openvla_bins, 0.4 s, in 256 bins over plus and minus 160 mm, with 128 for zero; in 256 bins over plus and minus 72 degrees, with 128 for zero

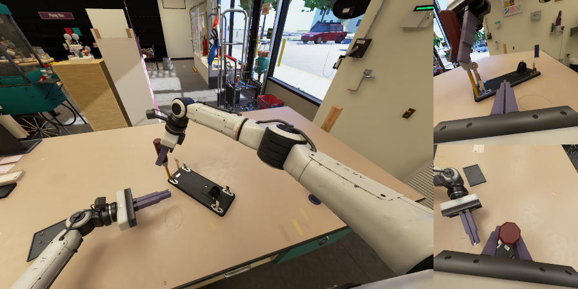R -230 60 592, -49 67 55, -1 -63 77, 30. L -195 195 572, 84 -18 51, 51 55 -66, 2. Base. Head -14 40. Camera 572, 0 -77 -64

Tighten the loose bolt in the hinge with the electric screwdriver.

128 124 125 128 128 128 0 128 128 128 128 128 128 1 128 128 128 128 128
